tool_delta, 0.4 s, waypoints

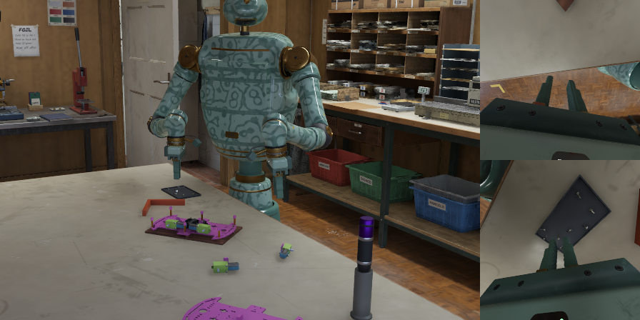R -236 565 2162, 0 100 0, -8 0 -100, 13. L 125 518 1772, 8 100 2, -13 -1 99, 28. Base. Camera 626, 0 23 97, 100 -1 0

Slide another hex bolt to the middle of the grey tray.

R520469535500499527503 L500500500
